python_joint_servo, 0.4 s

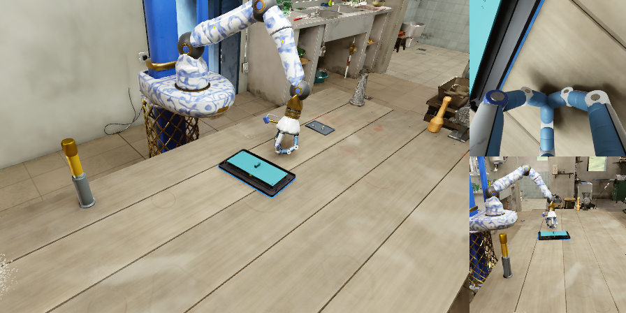R joints -34 54 -20 97 -2 35 -77, 534 81 13, 5 -30 -95, -16 94 -31, 1, tips 0 -10 133, 7 4 132, -7 3 132. Torso joints 530. Base. Camera 1141 -741 679, -60 56 -57, 67 75 4
arm.servo_j([-0.590, 0.944, -0.357, 1.685, -0.034, 0.607, -1.340])
arm.gripper.move(0.001)
arm.move_thumb(0.000, -0.010, 0.133)
arm.move_index(0.007, 0.004, 0.132)
arm.move_middle(-0.007, 0.003, 0.132)
torso.move(0.530)
base.move(0.000, 0.000, 0.000)

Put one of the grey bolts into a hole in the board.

arm.servo_j([-0.270, 0.866, -0.106, 1.721, 0.082, 0.560, -1.604])
arm.gripper.move(0.000)
arm.move_thumb(0.000, -0.006, 0.130)
arm.move_index(0.001, 0.001, 0.128)
arm.move_middle(-0.001, -0.001, 0.126)
